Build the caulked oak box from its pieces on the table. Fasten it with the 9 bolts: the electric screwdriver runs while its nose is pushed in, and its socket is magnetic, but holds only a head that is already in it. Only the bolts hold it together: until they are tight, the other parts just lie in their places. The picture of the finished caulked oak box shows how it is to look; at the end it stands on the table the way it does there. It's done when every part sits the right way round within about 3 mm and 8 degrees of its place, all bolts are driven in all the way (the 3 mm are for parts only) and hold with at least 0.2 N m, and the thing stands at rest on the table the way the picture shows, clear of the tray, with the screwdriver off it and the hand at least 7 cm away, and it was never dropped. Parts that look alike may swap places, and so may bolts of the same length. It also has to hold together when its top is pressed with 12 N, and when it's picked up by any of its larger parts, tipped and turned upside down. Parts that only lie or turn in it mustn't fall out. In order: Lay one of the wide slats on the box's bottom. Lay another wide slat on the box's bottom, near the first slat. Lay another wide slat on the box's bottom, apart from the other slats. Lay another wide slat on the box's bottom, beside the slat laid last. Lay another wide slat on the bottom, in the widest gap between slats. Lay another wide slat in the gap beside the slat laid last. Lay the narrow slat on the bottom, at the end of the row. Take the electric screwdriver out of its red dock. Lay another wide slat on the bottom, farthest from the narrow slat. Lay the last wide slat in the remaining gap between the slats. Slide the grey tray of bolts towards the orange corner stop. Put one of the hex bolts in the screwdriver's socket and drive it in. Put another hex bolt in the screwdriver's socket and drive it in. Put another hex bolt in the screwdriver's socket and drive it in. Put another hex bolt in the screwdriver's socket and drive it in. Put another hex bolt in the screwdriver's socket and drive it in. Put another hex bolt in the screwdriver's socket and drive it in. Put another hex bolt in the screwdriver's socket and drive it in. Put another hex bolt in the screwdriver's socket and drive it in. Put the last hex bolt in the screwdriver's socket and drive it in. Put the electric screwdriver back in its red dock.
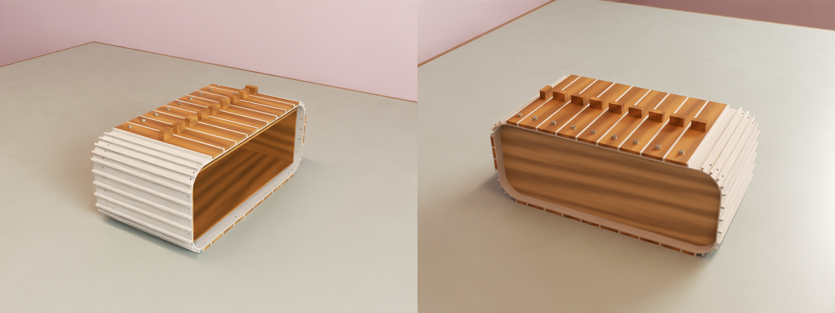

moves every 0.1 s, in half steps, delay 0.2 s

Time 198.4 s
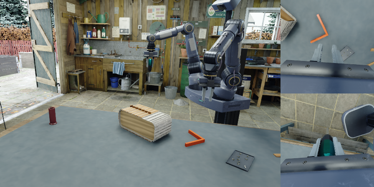C516 R523559666500600500600500508031e597480679 L596582506501600501600499494033e640482558

L577536430498480499500
L574534431500478500500
L577536430500478500500
L579540431498478499500
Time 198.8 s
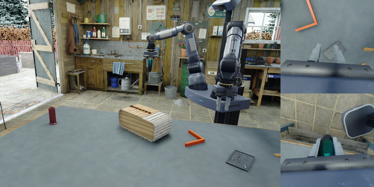C516 R523559666500600500600500508031e597480679 L612590491501600501600498508034e639485551

L578542433497478501500
L579540431499478502500
L579538429500476500500
L579538429498476499500
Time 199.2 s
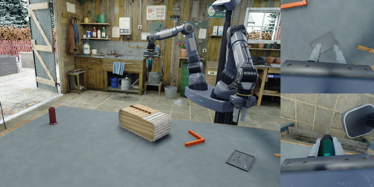C516 R523559666500600500600500508031e597480679 L630600474501600502596499527034e636494536

L579538429498478499500
L579538429498478499500
L578540428500478500500
L574540431499480502500e518574438
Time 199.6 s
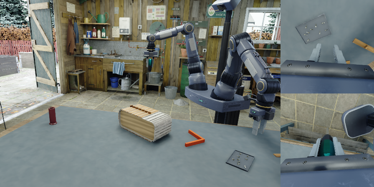C516 R523559665500600500600500508031e597480679 L645607460501600502591498541034e636502526

L573542433497482501500
L575544433498482499500
L575546433498482499500
L574546431497484501500
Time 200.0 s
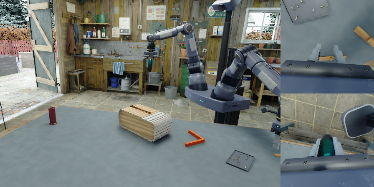C516 R523559665500600500600500508031e597480679 L661617445500600502584499554034e640518512

L570544435497486501500
L558540447500488500500
L542534462500492500500
L522524481
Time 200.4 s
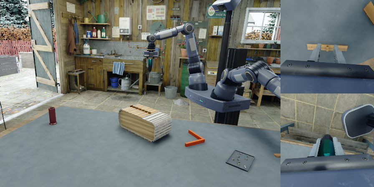C516 R523559665500600500600500508031e597480679 L676627431500600502577499563034e652538502

L510514493
hold
L502500501
hold
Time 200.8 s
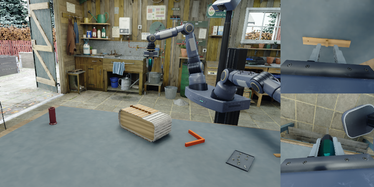C516 R523559665500600500600500508031e597480679 L681632427500600502576498565034e660551499

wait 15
L501500503
L499508502
L500516500498498499500
L500522500
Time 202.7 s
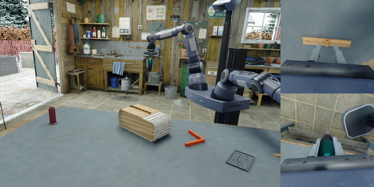C516 R523559665500600500600500508031e597480679 L681632427500600502576499565034e660551499

L500524500
L500522500
L502518501
L501512503
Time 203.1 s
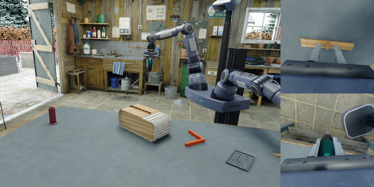C516 R523559665500600500600500508031e597480679 L681638426501600501575499566034e660555499

L501506503
hold
hold
L501496503500500500466
